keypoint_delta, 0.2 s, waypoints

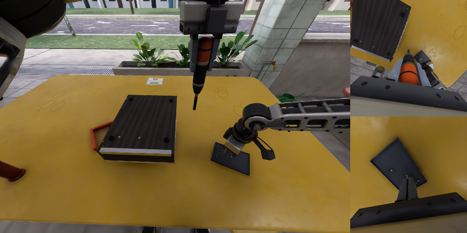R 213 437 229, -4 100 2, -72 -1 -69, 2. L 68 123 310, 0 100 1, 99 0 16, 34. Base. Head 0 45. Camera 481, 0 71 71, 100 0 0

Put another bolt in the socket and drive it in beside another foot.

R490489511509500477513499487 L500499500490500498510500501 B500500500 E501500
